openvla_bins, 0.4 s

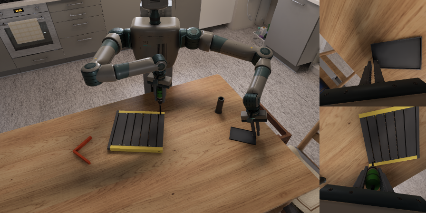R 2 -43 1385, 2 70 72, -93 -26 28, 37. L 565 156 1374, 34 73 59, -89 5 45, 9. Base. Camera 1114, -2 -70 -71

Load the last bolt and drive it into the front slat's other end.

128 128 128 128 128 128 53 126 127 129 128 128 128 19 128 128 128
